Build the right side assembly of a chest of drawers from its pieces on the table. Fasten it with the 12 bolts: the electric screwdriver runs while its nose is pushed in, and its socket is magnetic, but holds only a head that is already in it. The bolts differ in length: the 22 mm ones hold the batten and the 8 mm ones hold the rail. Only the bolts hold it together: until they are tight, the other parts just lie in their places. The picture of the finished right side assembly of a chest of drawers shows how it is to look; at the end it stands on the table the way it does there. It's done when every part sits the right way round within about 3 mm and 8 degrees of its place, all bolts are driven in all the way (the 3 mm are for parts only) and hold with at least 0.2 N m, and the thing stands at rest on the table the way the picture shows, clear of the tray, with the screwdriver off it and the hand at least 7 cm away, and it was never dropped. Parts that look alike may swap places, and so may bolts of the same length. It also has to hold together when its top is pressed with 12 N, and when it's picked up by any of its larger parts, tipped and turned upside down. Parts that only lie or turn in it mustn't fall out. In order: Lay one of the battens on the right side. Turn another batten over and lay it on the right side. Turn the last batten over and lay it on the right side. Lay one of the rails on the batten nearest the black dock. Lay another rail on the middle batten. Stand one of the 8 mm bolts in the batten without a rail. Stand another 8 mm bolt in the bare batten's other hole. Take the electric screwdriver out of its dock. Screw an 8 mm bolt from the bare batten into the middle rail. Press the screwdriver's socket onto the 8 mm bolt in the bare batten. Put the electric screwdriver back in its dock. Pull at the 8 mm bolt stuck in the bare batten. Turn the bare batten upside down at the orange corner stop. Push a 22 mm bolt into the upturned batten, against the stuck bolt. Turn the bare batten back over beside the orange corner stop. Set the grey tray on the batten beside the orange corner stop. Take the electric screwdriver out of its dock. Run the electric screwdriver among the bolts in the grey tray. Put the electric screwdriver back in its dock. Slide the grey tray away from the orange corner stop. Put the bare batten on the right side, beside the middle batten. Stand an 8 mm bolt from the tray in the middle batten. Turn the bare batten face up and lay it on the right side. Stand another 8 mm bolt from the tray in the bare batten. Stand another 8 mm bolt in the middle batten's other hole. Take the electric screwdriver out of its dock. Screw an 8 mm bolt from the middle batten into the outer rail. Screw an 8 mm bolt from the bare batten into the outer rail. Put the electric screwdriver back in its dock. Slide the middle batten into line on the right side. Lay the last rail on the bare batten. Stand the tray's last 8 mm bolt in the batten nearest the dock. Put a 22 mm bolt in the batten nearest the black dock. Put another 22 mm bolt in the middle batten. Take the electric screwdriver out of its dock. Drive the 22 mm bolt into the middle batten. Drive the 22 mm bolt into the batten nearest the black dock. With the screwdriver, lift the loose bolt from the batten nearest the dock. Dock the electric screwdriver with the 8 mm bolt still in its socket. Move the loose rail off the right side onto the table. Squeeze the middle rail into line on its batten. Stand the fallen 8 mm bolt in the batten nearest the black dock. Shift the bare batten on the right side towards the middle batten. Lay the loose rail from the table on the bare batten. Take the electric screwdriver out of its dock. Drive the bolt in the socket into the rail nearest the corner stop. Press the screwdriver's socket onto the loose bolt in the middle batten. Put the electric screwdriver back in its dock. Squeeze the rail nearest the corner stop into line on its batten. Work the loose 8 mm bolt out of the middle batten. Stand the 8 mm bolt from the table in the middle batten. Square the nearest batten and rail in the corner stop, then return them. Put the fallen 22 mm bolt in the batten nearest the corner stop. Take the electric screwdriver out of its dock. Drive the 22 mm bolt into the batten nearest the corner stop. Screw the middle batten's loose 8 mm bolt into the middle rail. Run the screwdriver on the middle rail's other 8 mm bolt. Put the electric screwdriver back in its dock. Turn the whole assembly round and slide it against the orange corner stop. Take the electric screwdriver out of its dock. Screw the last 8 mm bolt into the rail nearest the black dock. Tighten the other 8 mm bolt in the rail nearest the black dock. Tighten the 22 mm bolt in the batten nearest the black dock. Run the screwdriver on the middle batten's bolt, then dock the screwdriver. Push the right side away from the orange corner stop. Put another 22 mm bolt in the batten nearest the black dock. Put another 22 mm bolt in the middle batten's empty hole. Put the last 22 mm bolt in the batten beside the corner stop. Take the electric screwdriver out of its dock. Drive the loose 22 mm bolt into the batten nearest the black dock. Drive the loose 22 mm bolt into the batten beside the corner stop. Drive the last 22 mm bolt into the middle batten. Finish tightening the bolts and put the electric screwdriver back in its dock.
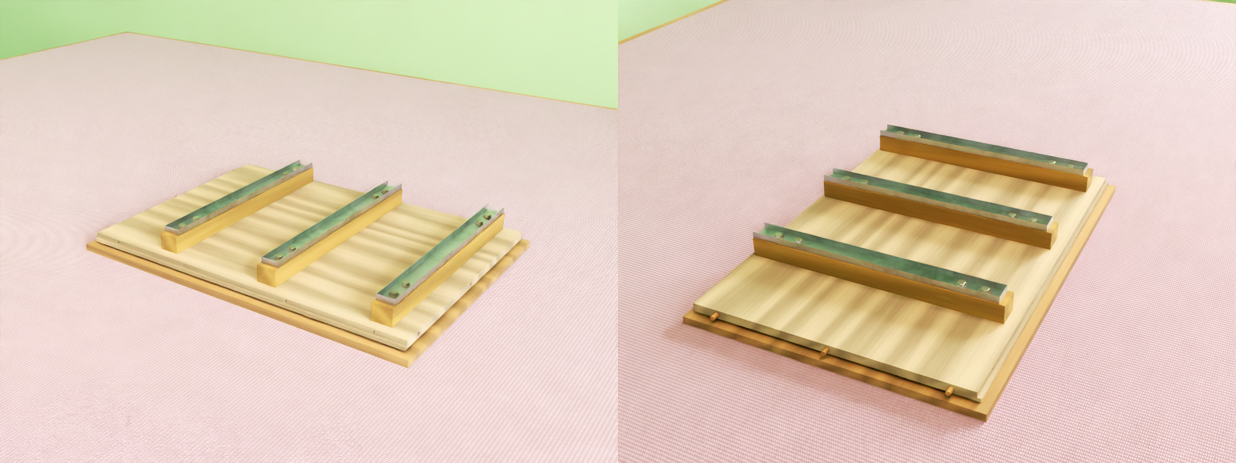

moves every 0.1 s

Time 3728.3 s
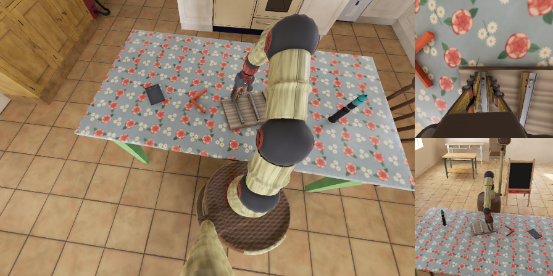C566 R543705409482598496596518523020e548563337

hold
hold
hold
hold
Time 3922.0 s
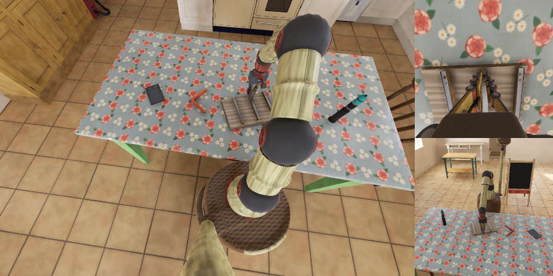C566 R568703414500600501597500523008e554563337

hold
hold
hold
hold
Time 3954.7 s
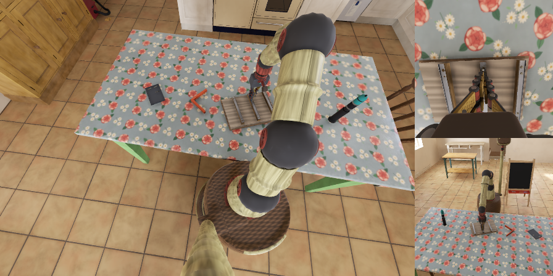C566 R569703409500600501597499523000e555561334

R499499500
R499498500
hold
R500498500
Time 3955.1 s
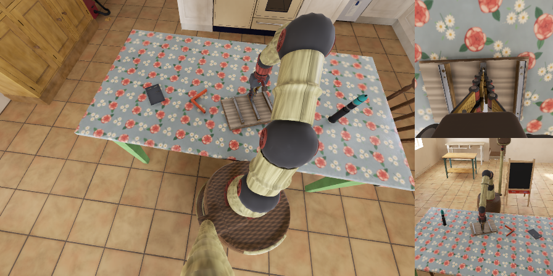C566 R569703409500600501597499523000e555561334

R500498500
R499498500
R499498501
R500498499
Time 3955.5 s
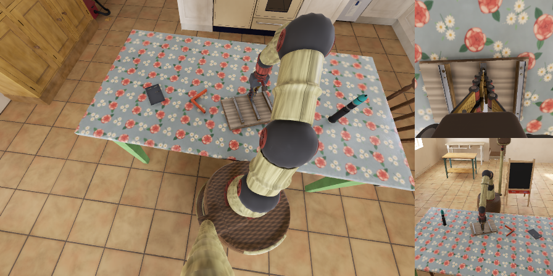C566 R569703410500600501597499523000e555561335

hold
R499498498
R499498498
hold
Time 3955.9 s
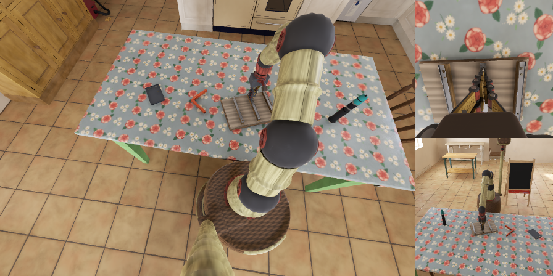C566 R569703410500600501597500523000e555561334

hold
hold
hold
hold
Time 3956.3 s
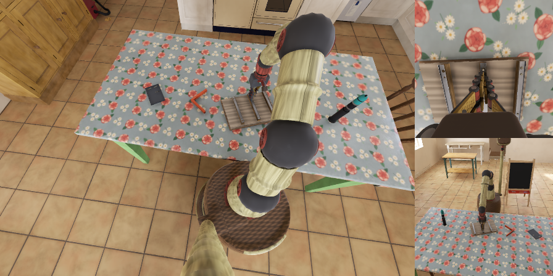C566 R569703410500600501597499523000e555561334

hold
hold
hold
hold
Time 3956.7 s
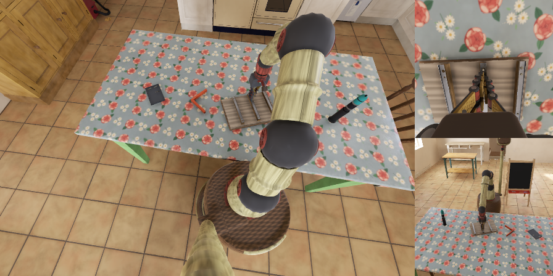C566 R569703410500600501597499523000e555561334

hold
hold
hold
hold
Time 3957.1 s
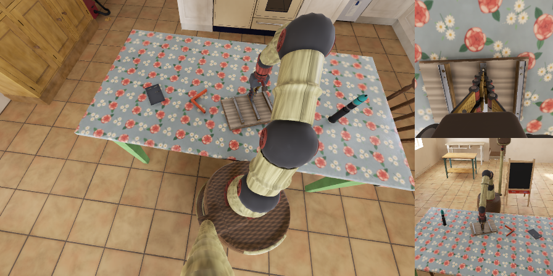C566 R569703410500600501597499523000e555561334

hold
hold
hold
hold
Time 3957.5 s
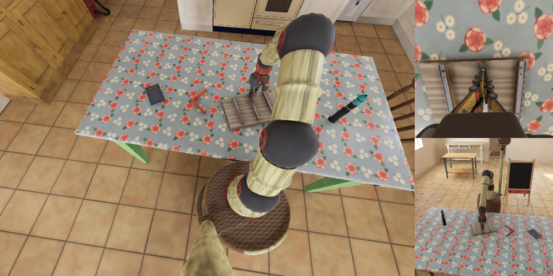C566 R569703410500600501597499523000e555561334

hold
hold
hold
hold
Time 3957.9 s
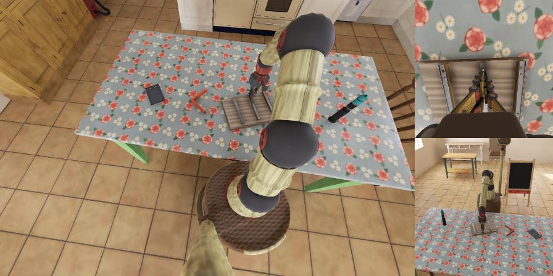C566 R569703410500600501597499523000e555561334

hold
hold
hold
hold
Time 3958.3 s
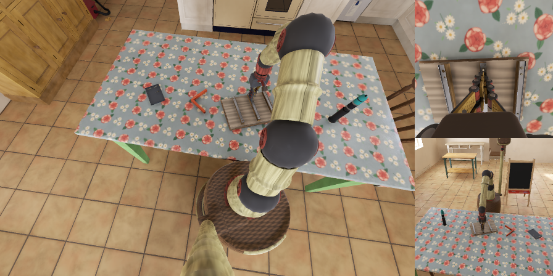C566 R569703410500600501597499523000e555561334

hold
hold
hold
hold
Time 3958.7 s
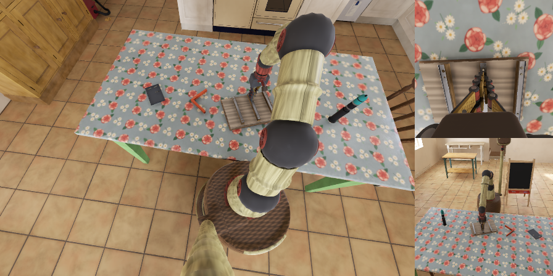C566 R569703410500600501597499523000e555561334

hold
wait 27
R499498500
hold
R499498500
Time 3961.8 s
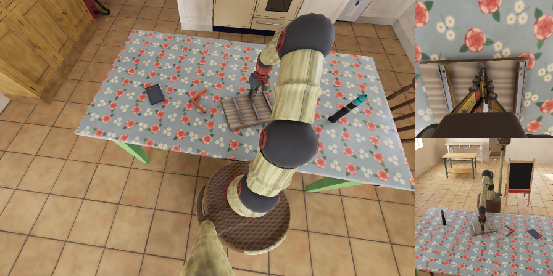C566 R569703410500600501597500523000e555561335

hold
R499497500
hold
hold
R500498500
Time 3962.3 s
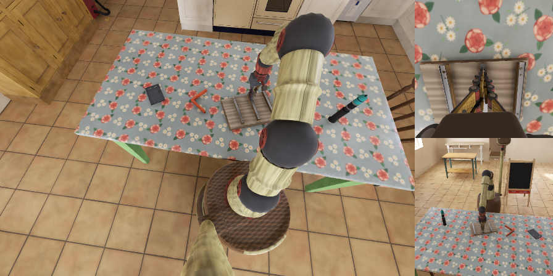C566 R569703410500600501597499523000e555561335

hold
R499498500
R499499500
R499499501
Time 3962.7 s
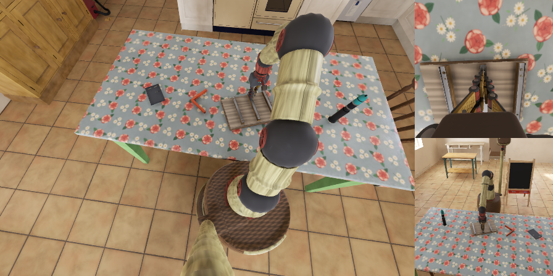C566 R569703411500600501597499523000e555562335

hold
R499499500
R499499500
R499499501
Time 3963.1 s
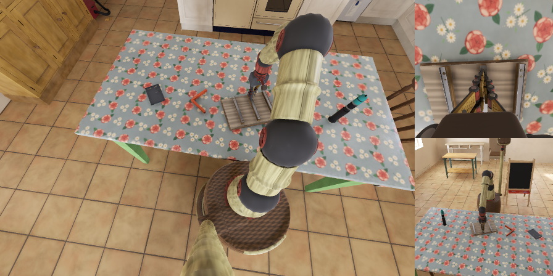C566 R569703411500600501597500523000e555562336

hold
R500498499
hold
hold
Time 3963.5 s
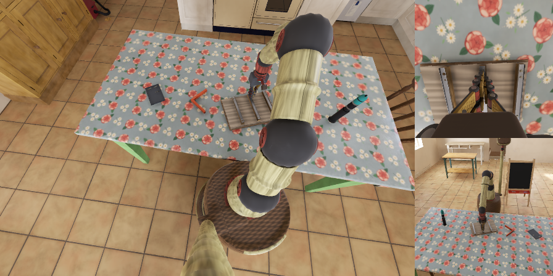C566 R569703412500600501597500523000e555562335

hold
hold
hold
hold
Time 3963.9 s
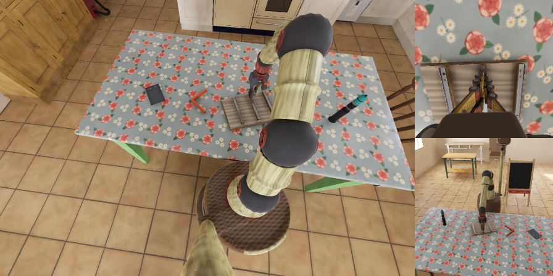C566 R569703412500600501597499523000e555562335

hold
hold
hold
hold
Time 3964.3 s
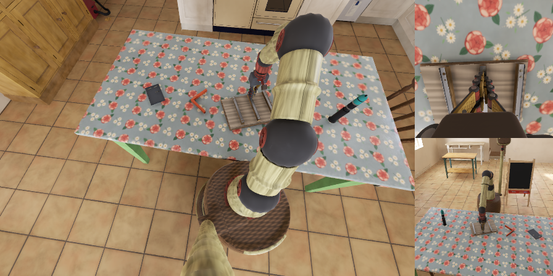C566 R569703412500600501597499523000e555562335

hold
hold
hold
hold
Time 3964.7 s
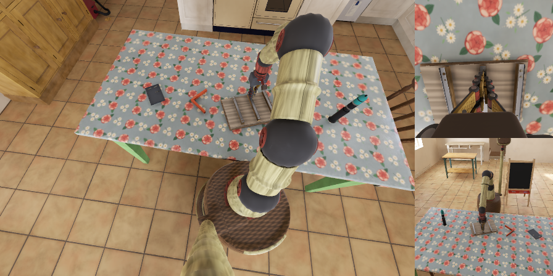C566 R569703412500600501597499523000e555562335

hold
hold
hold
hold
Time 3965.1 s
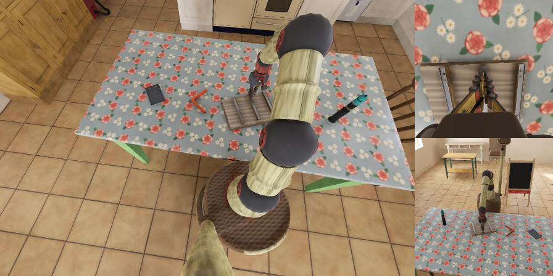C566 R569703412500600501597499523000e555562335

hold
hold
hold
hold
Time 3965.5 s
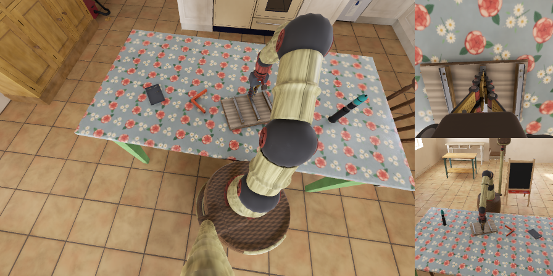C566 R569703412500600501597499523000e555562335

hold
hold
hold
hold
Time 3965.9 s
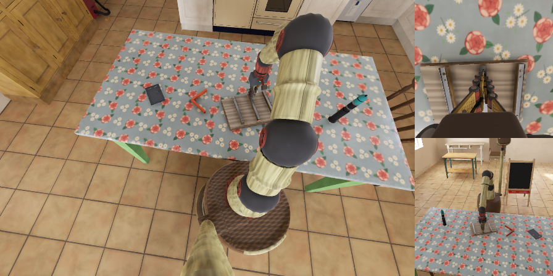C566 R569703412500600501597499523000e555562335

hold
hold
R499499499
hold
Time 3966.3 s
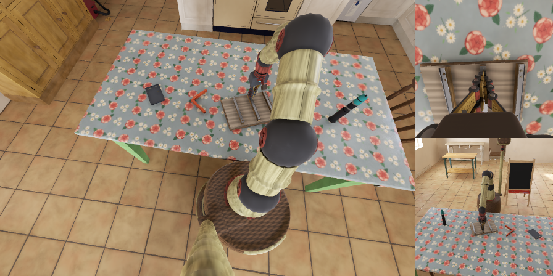C566 R569703412500600501597499523000e555562335

R499499500
hold
hold
hold
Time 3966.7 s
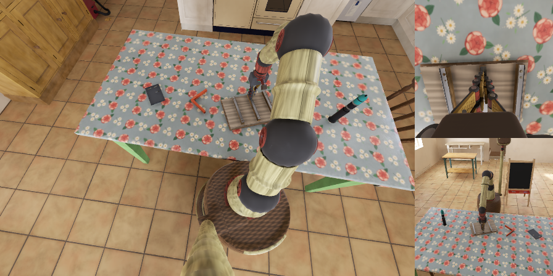C566 R568703412500600501597499523000e555562336

R499499500
hold
hold
hold
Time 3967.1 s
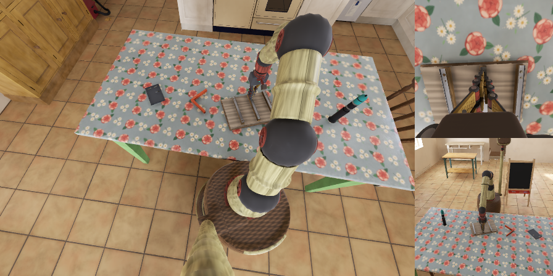C566 R568703412500600501597499523000e554562336

R499499500
hold
R500498499
R500499498
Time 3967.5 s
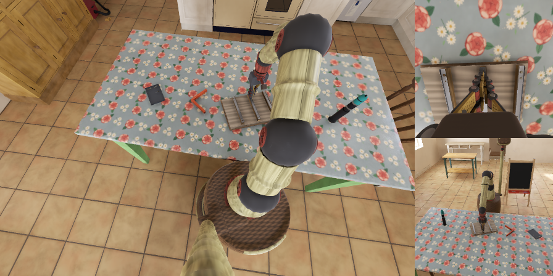C566 R568703412500600501597500523000e554562336

hold
hold
hold
hold
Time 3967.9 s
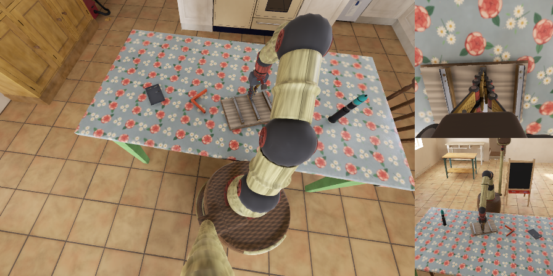C566 R568703412500600501597499523000e555562336

hold
hold
hold
hold
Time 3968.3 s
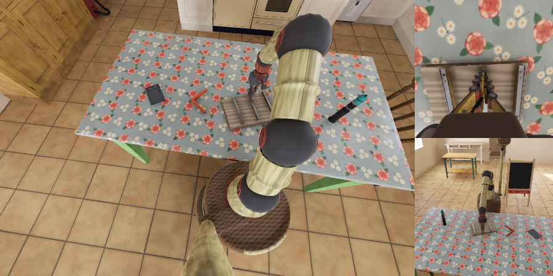C566 R568703412500600501597499523000e555562336

hold
hold
hold
hold
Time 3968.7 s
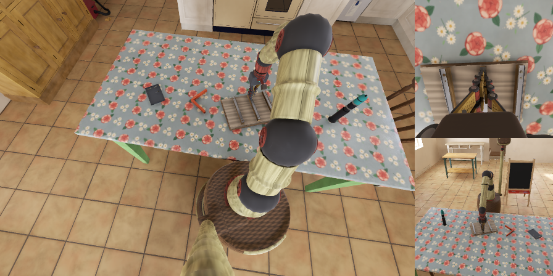C566 R568703412500600501597499523000e555562336

hold
hold
hold
hold
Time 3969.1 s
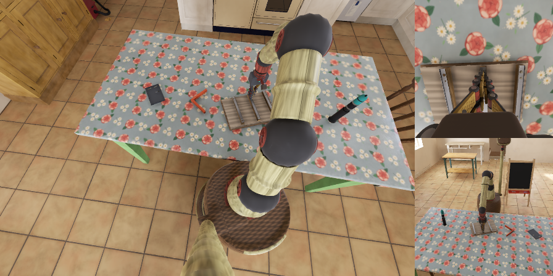C566 R568703412500600501597499523000e555562336

hold
hold
hold
hold
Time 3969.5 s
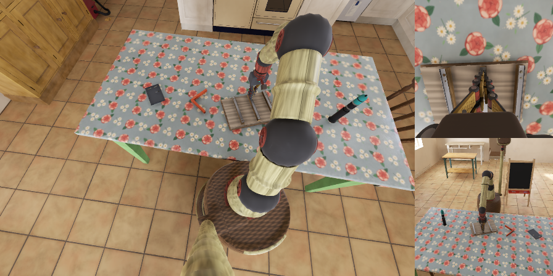C566 R568703412500600501597499523000e555562336

hold
hold
hold
hold
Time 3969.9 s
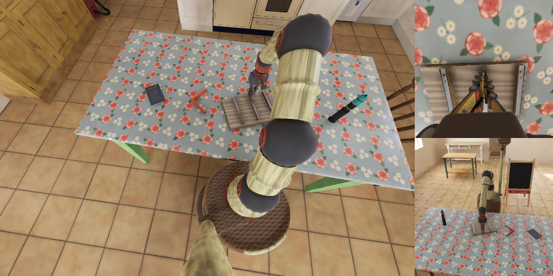C566 R568703412500600501597499523000e555562336

hold
hold
hold
hold
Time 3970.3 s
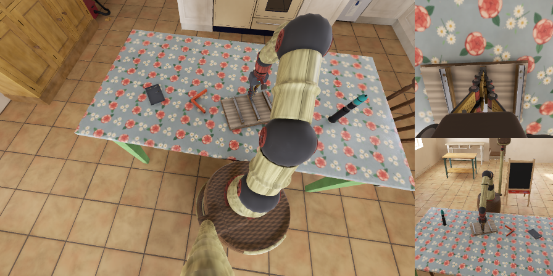C566 R568703412500600501597499523000e555562336

hold
hold
hold
hold
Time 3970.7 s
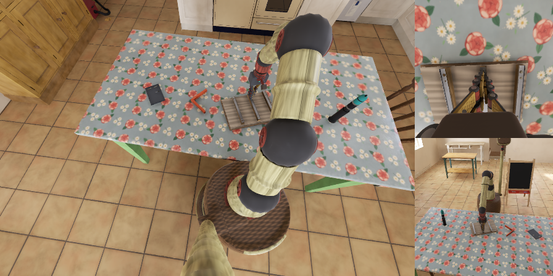C566 R568703412500600501597499523000e555562336

hold
hold
hold
hold
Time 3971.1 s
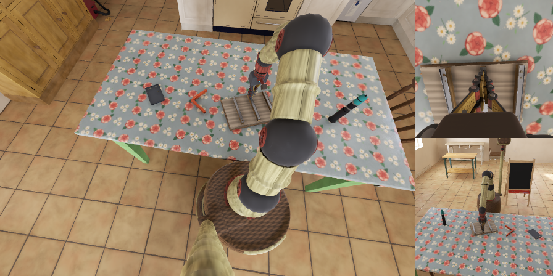C566 R568703412500600501597499523000e555562336

hold
hold
hold
hold
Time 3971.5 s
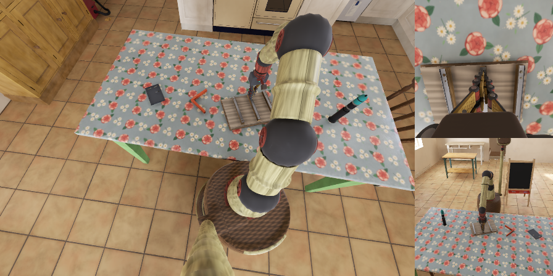C566 R568703412500600501597499523000e555562336

hold
hold
hold
hold
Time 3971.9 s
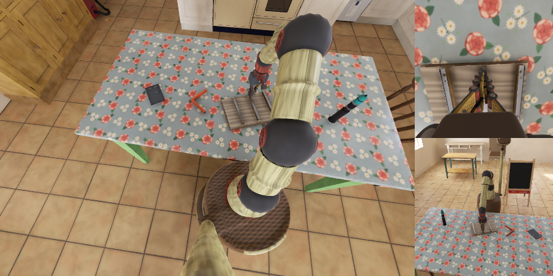C566 R568703412500600501597499523000e555562336

hold
hold
hold
hold
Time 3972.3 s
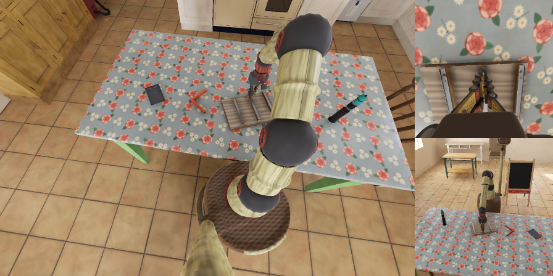C566 R568703412500600501597499523000e555562336

hold
hold
hold
hold
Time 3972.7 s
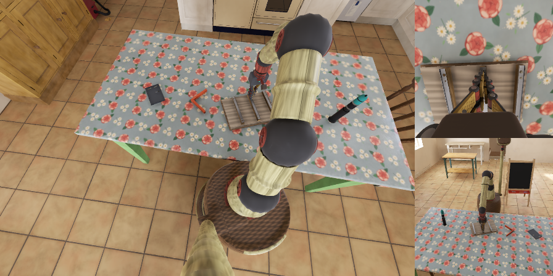C566 R568703412500600501597499523000e555562336

hold
hold
hold
hold
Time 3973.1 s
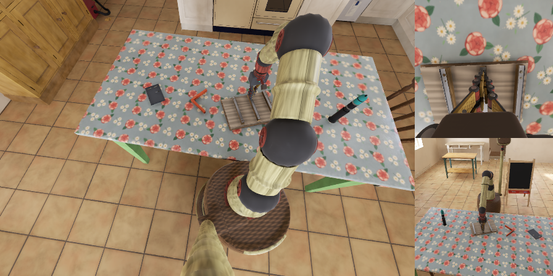C566 R568703412500600501597499523000e555562336

hold
hold
hold
hold
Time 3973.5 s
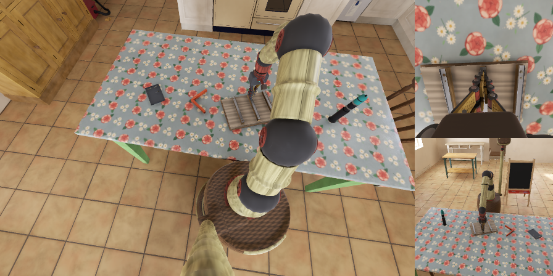C566 R568703412500600501597499523000e555562336

R500498498
hold
R500497499
hold
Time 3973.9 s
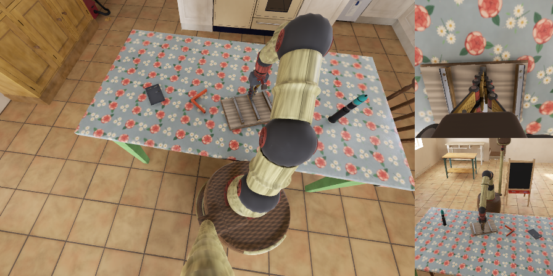C566 R568703412500600501597500523000e555562336

R499495500
R499494499500500500514
hold
R499497500
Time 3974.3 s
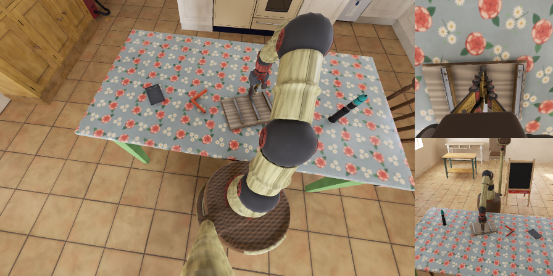C566 R568702412500600501597500523000e554561335

R499497501
R499496501
R498495501
R498495502
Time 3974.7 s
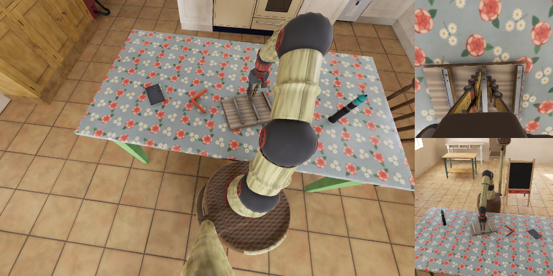C566 R568701413500600501597500523014e554561335

R498495503
R498496502
R499497501
R500498500
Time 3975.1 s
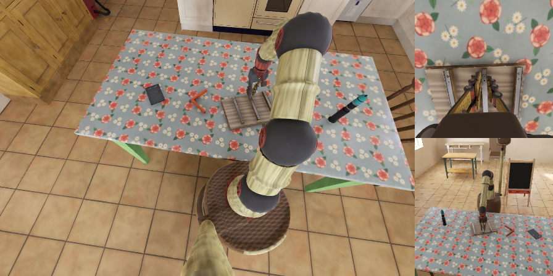C566 R568700414500600501597500523014e554561336

R500498500
hold
R499498499
hold
hold
